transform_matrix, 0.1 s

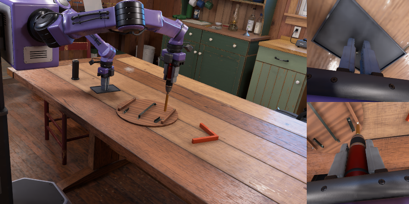R 539 -384 227, 0 0 -100, 16 -99 0, 31. L 518 101 15, 0 0 -100, 90 44 0, 15. Base. Camera -372 -1288 639, 62 68 -38, 76 -63 12
right matrix: 0.988 0.156 -0.001 0.539 0.156 -0.988 0.001 -0.384 -0.001 -0.001 -1.000 0.227; gripper: 0.031
left matrix: -0.437 0.900 -0.004 0.518 0.900 0.437 0.002 0.101 0.004 -0.003 -1.000 0.015; gripper: 0.015
base: 0.000 0.000 0.000

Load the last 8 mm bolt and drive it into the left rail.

right matrix: 0.988 0.156 -0.001 0.539 0.156 -0.988 0.001 -0.383 -0.001 -0.001 -1.000 0.228; gripper: 0.000
left matrix: -0.441 0.898 0.000 0.518 0.898 0.441 0.000 0.101 0.000 0.000 -1.000 0.018; gripper: 0.013
